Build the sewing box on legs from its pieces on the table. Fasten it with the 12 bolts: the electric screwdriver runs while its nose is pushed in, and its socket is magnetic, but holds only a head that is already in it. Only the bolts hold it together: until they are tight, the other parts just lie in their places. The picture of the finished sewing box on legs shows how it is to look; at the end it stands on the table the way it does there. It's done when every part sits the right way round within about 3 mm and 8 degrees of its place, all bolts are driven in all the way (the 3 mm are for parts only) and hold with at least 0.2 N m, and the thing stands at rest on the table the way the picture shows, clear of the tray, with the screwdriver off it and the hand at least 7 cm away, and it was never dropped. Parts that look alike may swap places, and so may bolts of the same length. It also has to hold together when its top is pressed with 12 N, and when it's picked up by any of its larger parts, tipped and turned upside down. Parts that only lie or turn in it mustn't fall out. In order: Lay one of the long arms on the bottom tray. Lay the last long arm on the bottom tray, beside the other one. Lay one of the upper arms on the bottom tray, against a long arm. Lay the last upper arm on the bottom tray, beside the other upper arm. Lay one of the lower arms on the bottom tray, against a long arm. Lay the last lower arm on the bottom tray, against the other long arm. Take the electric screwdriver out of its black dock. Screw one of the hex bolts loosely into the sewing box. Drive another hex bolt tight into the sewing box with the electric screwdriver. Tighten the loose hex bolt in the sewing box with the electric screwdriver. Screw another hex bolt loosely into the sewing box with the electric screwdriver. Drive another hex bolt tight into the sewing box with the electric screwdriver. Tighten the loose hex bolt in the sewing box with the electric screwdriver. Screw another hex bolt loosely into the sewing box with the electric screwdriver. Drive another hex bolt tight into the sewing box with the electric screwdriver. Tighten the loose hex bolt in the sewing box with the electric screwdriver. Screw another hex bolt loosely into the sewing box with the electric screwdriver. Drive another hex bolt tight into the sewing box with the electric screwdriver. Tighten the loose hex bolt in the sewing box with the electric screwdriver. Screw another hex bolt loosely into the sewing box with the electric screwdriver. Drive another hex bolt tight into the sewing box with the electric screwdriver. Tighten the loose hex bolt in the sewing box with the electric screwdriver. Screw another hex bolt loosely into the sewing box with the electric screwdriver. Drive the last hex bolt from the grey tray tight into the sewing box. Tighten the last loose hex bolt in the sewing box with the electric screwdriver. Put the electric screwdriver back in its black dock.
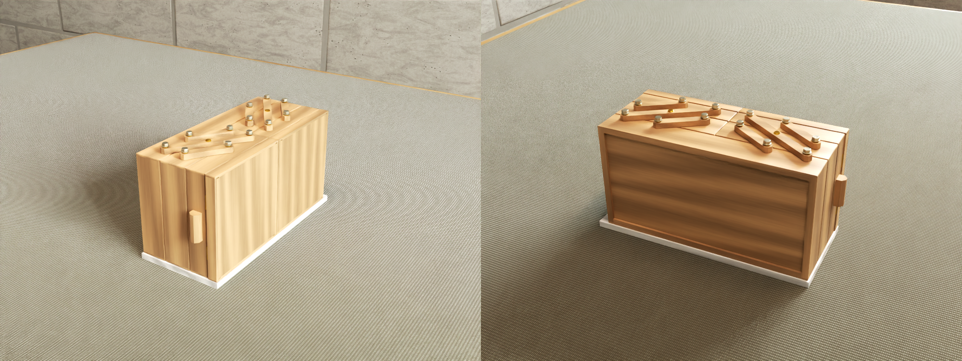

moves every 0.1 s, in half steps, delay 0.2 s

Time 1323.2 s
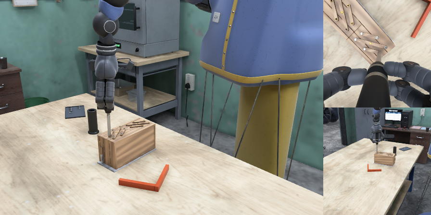C522 R455592487494600505506505400015t500476658i515518658m485511659e441464581

hold
hold
hold
hold
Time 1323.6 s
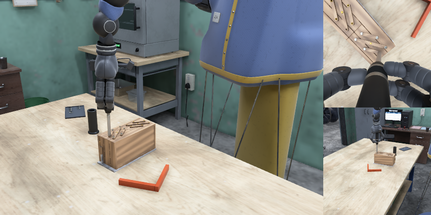C522 R455592487494600505506505400015t500476658i515518658m485511659e441464581

hold
hold
hold
R502500500
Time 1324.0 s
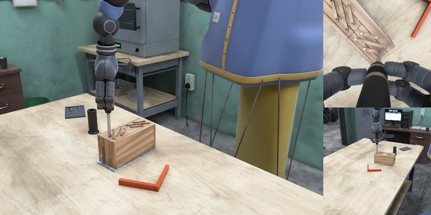C522 R455592487494600505506505400015t500476658i515518658m485511659e441464581

R500498502500500498500
R496500506496502494500
R490502512490502488500
R482504518484500482500
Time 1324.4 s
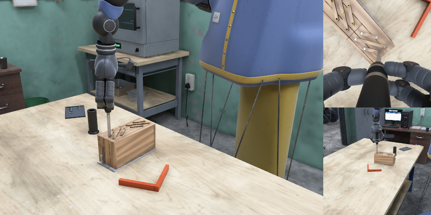C522 R455591487495600504506505400015t500476658i515518658m485511659e440464584

R478506522480500478500e449540595
R476508524478500476500
R478508522478500476500
R482510520482500480500
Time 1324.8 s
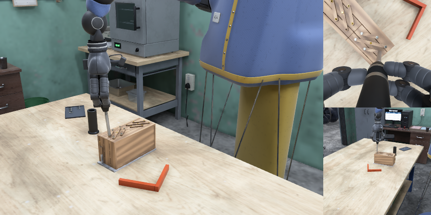C522 R451592490509599492505492400015t500476658i515518658m485511659e430471602

R486508514486500484500
R492504508490500488500
R496494504494500494500
R500484494e500494500
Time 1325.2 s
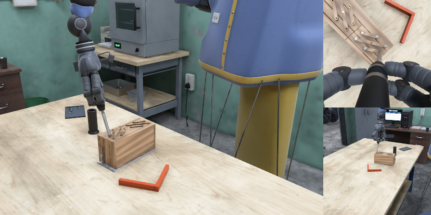C522 R447593494523595480503479402015t500476659i515518658m485511659e424479617

R502474488502500504500m500497499
R502470482506500506500
R502474484506500506500
R500482490504500504500
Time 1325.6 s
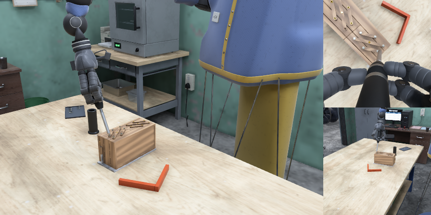C522 R446590493523595480503479402015t500476659i515518658m485511660e425476614

R500492498
hold
hold
R504496498
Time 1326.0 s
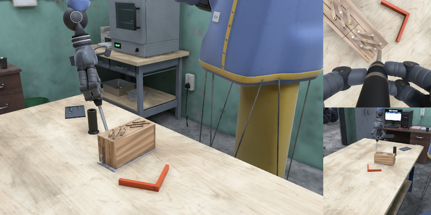C522 R446587491521596482503481402015t500476659i515518658m485511660e426474612

hold
hold
hold
hold
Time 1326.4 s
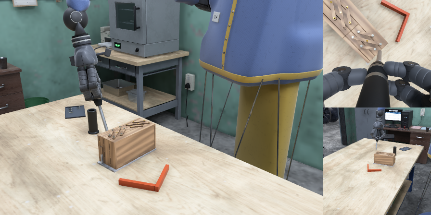C522 R446587491521596482504481402015t500476659i515518658m485511660e426474612

hold
hold
hold
hold
hold
hold
hold
hold
hold
hold
hold
hold
hold
hold
hold
hold
hold
hold
hold
hold
Ri500486492
hold
hold
hold
hold
hold
hold
hold
hold
Rm500496498
hold
hold
hold
hold
hold
hold
hold
hold
hold
hold
hold
hold
hold
Ri500486493
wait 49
R500480504502500502500
R496460512
R483458536502498504500
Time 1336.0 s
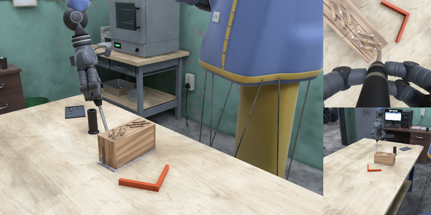C522 R445586491521596483504481402015t500476659i515518658m485511660e427473612

R467470568504498506500e499472552
R457484585504500506500
R455490587504500504500e497482566
R455494585506498504500
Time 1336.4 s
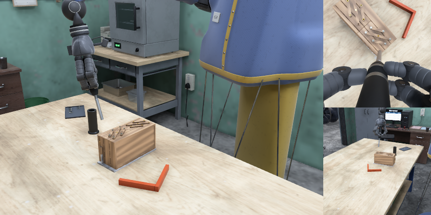C522 R439580504517597484505483402015t500476659i515518658m485511660e426467624

R457492583506498504500
R457492583506498506500e501488564
R457492585506500506500
R457492585506500504500e505488562
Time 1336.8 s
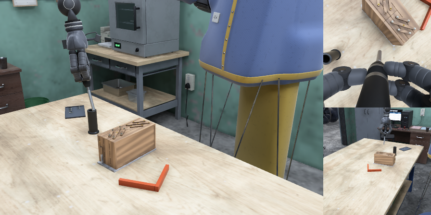C522 R428580523514598487507486401015t500476659i515518658m485511660e426464639

R455494585506498504500
R455496583504498506500
R455496583504500506500e507494560
R457494585506500504500
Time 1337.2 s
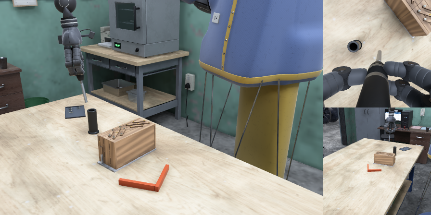C522 R418579542511599490508489401016t500476659i515518658m485511660e427462654

R457494585506498506500
R457494583506498506500e511496554
R457494585506500506500
R457494585506500504500e511496552
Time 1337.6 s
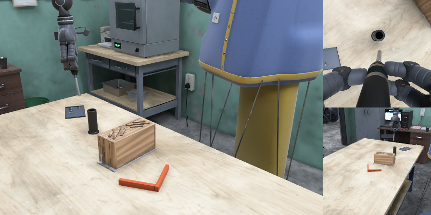C522 R407579561507599493509492401016t500476659i515518658m485511660e430460668

R457494585506498504500
R459494581504498506500
R459496583504500506500e515502550
R457498585506500506500
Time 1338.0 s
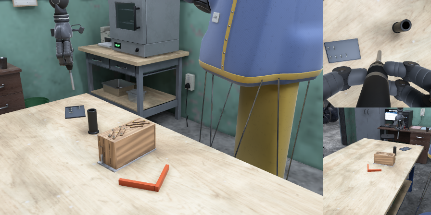C522 R397579580504600496510495401016t500476659i515518658m485511660e433460680

R457504583506498506500
R461524575506498506500e505516534
R467546568506500508500
R479568546508500508500
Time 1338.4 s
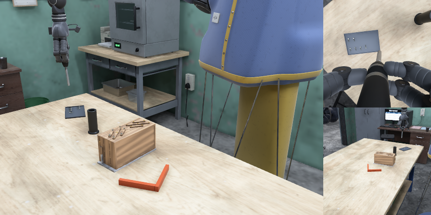C522 R386583600500600499511499401015t500476659i515518658m485511660e436462691

R492586522506498506500e482542492
R502594504506498506500
R506592498504498506500
R508576496502500506500
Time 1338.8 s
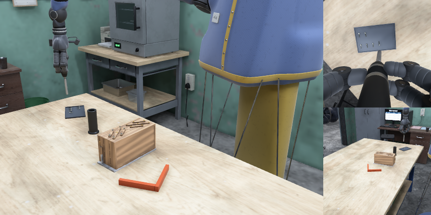C522 R384600605496600503512504401016t500476659i515518658m485511660e433469690

R506556496502500504500e482554496
R506528496
R504508496500500502500
R504496496
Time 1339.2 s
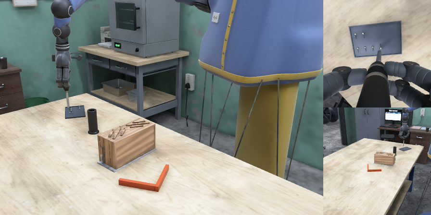C522 R384614605494600505512506401016t500476659i515518658m485511660e429479689

hold
hold
hold
hold
hold
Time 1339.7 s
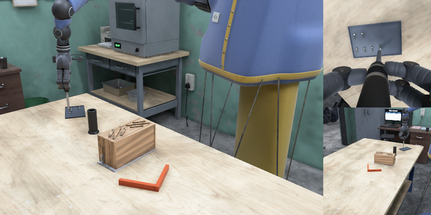C522 R384613605494600505512506401016t500476659i515518658m485511660e429479689

hold
hold
hold
hold
Rt500512494
hold
hold
Rm500496497
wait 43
Ri500485492
hold
hold
Rm500496498
hold
hold
hold
hold
hold
hold
hold
hold
hold
hold
hold
hold
hold
hold
hold
hold
hold
hold
hold
hold
hold
hold
hold
hold
hold
hold
hold
hold
hold
hold
R506504498
R510516498e496532506
R510518498t500512495e494544510
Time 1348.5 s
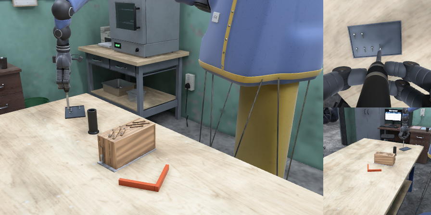C522 R385614605494600505512506401016t500476659i515518658m485511659e429479689

R506512500
R504504498e496522504
R506504498
R506500498500504500500
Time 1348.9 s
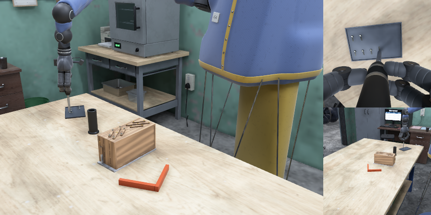C522 R386618605494600505512506401016t500476659i515518658m485511659e429485691

R508500498500512500500
R510500496500522500500
R514498496500530500500
R516498496500534500500
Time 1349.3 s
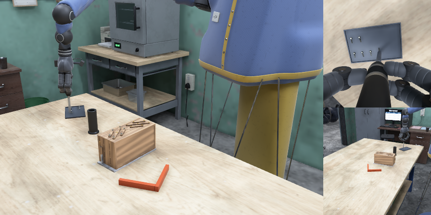C522 R387618604494600505503506400015t500476659i515518658m485511659e428487691

R518500496500536500500
R518498496500536500500e498506494
R518498494500536500500e498494488
R518498494500536500500
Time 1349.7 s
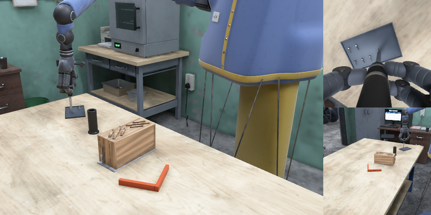C522 R389618604495600507480505402015t500476659i515518658m485511659e428488690

R518498494500538498500e496504494
R518498496500538498500
R518498496500536500500
R518498496500536500500
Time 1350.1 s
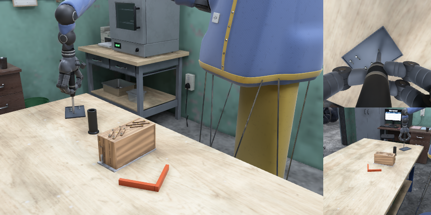C522 R393618603497600508453506412015t500476659i515518658m485511659e427487689

R518498496500536500500e498510500
R518498496500536500500
R518498496500536500500
R518498496500536498500
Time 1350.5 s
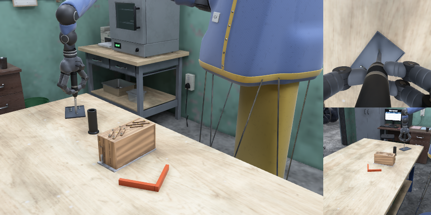C522 R396618602499600508431505428016t500476659i515518658m485511659e427489689

R518498496498536498500t500512494e500510502
R518498494498536500500
R518498494500536500500
R516498496500532500500
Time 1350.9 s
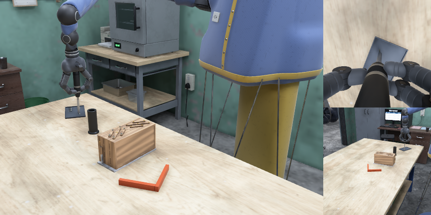C522 R399618601501600508414505450016t500476659i515518658m485511659e427491690

R514498496500528500500
R516498492500520498500
R518498488500510498500
R514498490500504500500m500497499
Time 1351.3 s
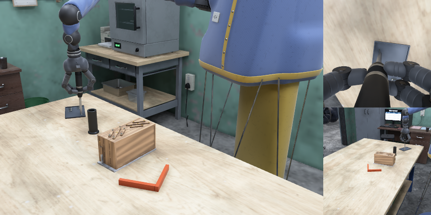C522 R403618600503600507404505472016t500476659i515518658m485511659e427492690

R508498496
hold
hold
hold
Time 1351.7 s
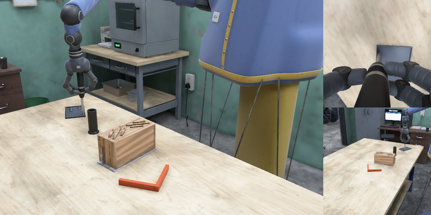C522 R404618599503600507404505474016t500476659i515518658m485511659e427493690

hold
hold
hold
hold
hold
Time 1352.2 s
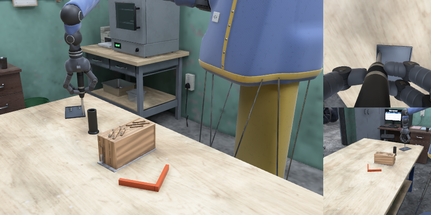C522 R404618599503600507404505474016t500476659i515518658m485511659e427493690

Ri500485491
hold
hold
hold
hold
hold
Rm500497500
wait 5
